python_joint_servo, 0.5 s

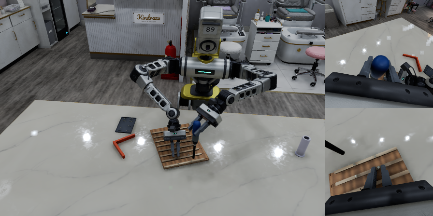R joints 105 30 -125 94 -118 40 -110, 587 -119 36, 59 15 -80, 24 -97 0, 14. L joints 106 20 -101 73 -79 31 6, 636 -41 242, 56 -64 -53, -75 -66 0, 34. Torso joints 284. Base. Camera 1492 -57 940, -82 -12 -57, -15 99 0
right.servo_j([1.828, 0.519, -2.185, 1.645, -2.052, 0.702, -1.928])
right.gripper.move(0.014)
left.servo_j([1.849, 0.349, -1.763, 1.282, -1.387, 0.548, 0.111])
left.gripper.move(0.034)
torso.move(0.284)
base.move(0.000, 0.000, 0.000)

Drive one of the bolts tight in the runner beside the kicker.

right.servo_j([1.843, 0.549, -2.160, 1.714, -2.171, 0.670, -1.898])
left.servo_j([1.841, 0.406, -1.764, 1.466, -1.420, 0.506, 0.122])
left.gripper.move(0.000)
